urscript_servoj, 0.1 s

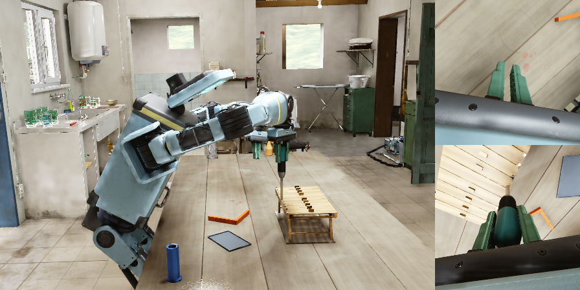R joints 142 29 -98 89 -70 93 108, 535 -138 1040, 0 0 -100, -75 -66 0, 31. L joints 133 63 -98 112 -69 76 -3, 469 254 959, 0 -34 -94, -77 -60 22, 10. Torso joints 376. Base. Camera 319 -1681 1416, -2 98 -20, 100 1 -3
servoj([2.4744, 0.5015, -1.7097, 1.5472, -1.2256, 1.6293, 1.8839]) # right
rq_move(183) # right
servoj([2.3190, 1.0966, -1.7160, 1.9505, -1.2119, 1.3316, -0.0499]) # left
rq_move(231) # left
set_torso([0.376])
set_base([0.000, 0.000, 0.0000])

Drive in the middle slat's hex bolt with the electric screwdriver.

servoj([2.4671, 0.4982, -1.7163, 1.5495, -1.2322, 1.6254, 1.8871]) # right
rq_move(255) # right
servoj([2.3188, 1.0955, -1.7161, 1.9490, -1.2122, 1.3312, -0.0504]) # left
